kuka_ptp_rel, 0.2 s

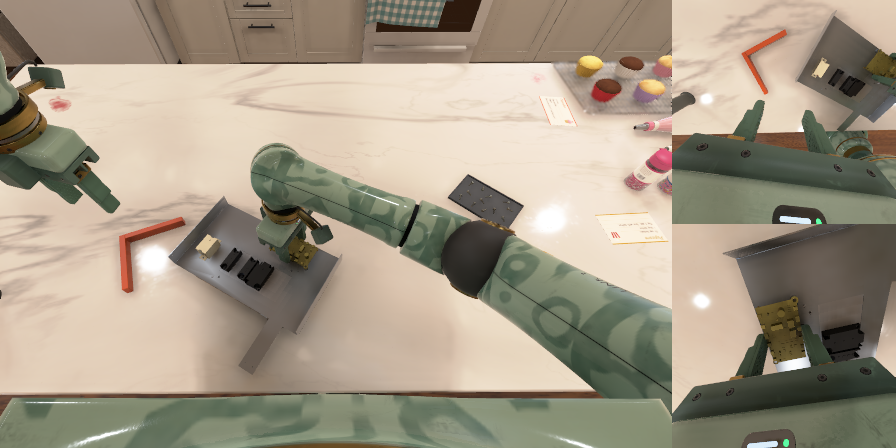R joints 55 -7 -70 69 83 -115 44, 425 87 56, -3 2 -100, -88 48 3, 48. L joints 66 72 -55 119 127 -123 72, 401 354 244, 0 0 -100, -25 -97 0, 54. Torso joints 339. Base. Head 0 58. Camera 135 1 600, 53 0 -85, 0 -100 0

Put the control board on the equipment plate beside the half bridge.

R: PTP_REL {A1 -0.25, A2 -0.02, A3 0.10, A4 -0.65, A5 -0.32, A6 0.83, A7 -0.94}
R: GRIP(41.6)
L: PTP_REL {A1 -0.03, A2 0.03, A3 0.02, A4 -0.02, A5 -0.02, A6 0.04, A7 -0.07}
